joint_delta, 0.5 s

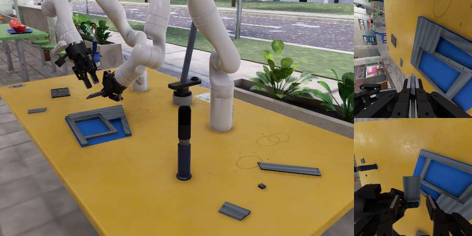R joints 13 40 -24 77 -16 60 -13, 492 56 215, -16 46 -87, 16 -86 -48, 54. L joints 4 33 5 126 -86 57 -115, 447 80 168, 15 -81 -57, -9 56 -82, 5. Camera 914 1144 536, -56 -73 -39, -79 61 0

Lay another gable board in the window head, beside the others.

R513515500505505474507500 L501499500502497499501495
